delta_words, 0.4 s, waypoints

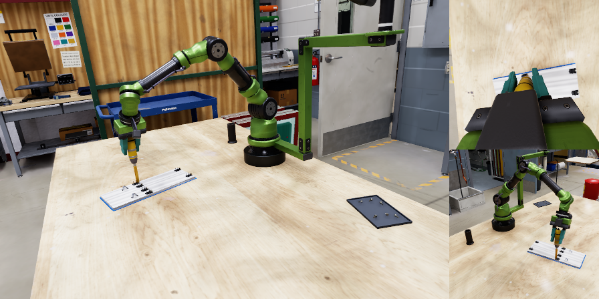R -364 334 1031, -26 90 34, 79 0 62, 34. Camera 473, -3 33 94, 100 8 0

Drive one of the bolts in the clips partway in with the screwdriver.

R right 0 tipaway 0 close 34
